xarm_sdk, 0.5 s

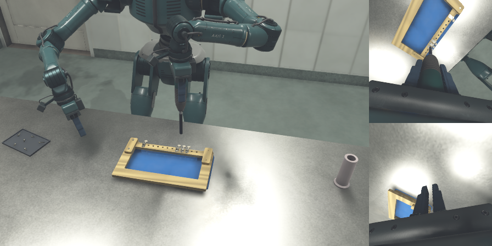R 519 -176 71, 13 34 -93, -76 -58 -31, 10. L 488 175 259, -1 0 -100, -91 -40 0, 35. Base. Camera 1361 393 832, -77 -18 -61, -23 97 0
right.set_servo_cartesian([519.2, -175.7, 71.3, -161.5, 10.4, -49.2])
right.set_gripper_position(76)
left.set_servo_cartesian([488.3, 175.4, 259.5, 179.7, 0.2, -66.2])
left.set_gripper_position(274)
base.move(0.0, 0.0, 0.0)

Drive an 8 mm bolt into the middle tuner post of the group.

right.set_servo_cartesian([530.9, -262.0, 71.4, -175.4, 12.4, -89.7])
right.set_gripper_position(77)
left.set_servo_cartesian([488.2, 175.3, 260.6, 179.8, 0.3, -66.2])
left.set_gripper_position(5)
base.move(0.0, 0.1, 0.0)
